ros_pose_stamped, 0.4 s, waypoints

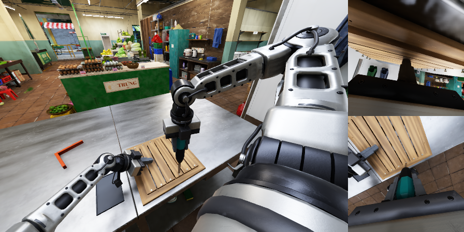R 291 -301 964, 1 0 -100, -53 -85 0, 32. L 436 -252 799, -10 -80 -60, 99 -12 0, 0. Base. Head -47 33. Camera 101 -65 1293, 57 -61 -54, -73 -68 0
right_pose: {position: {x: 0.2905, y: -0.3006, z: 0.9641}, orientation: {x: -0.962, y: 0.274, z: -0.003, w: 0.001}}
right_gripper: {position: 0.0320}
left_pose: {position: {x: 0.4363, y: -0.2517, z: 0.7993}, orientation: {x: 0.669, y: 0.592, z: -0.336, w: 0.298}}
left_gripper: {position: 0.0000}
base: {forward: 0.0000, left: 0.0000, turn_left: 0.000}
head: {pan: -0.818, tilt: 0.574}

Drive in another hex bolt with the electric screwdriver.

right_pose: {position: {x: 0.2913, y: -0.3003, z: 0.9590}, orientation: {x: -0.962, y: 0.274, z: -0.002, w: 0.002}}
right_gripper: {position: 0.0003}
left_pose: {position: {x: 0.4361, y: -0.2509, z: 0.7955}, orientation: {x: 0.670, y: 0.594, z: -0.334, w: 0.295}}
left_gripper: {position: 0.0003}
base: {forward: -0.0001, left: 0.0000, turn_left: 0.000}
head: {pan: -0.815, tilt: 0.574}
